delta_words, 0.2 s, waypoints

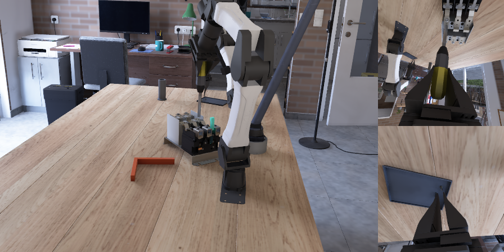R 87 508 1951, 0 100 0, -100 0 7, 11. L 53 262 1289, -22 78 58, -93 0 -36, 30. Camera 1302, 1 33 94, 100 -3 0

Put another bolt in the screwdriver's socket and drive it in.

L right 1 up 6 near 4 tipaway 1 close 10
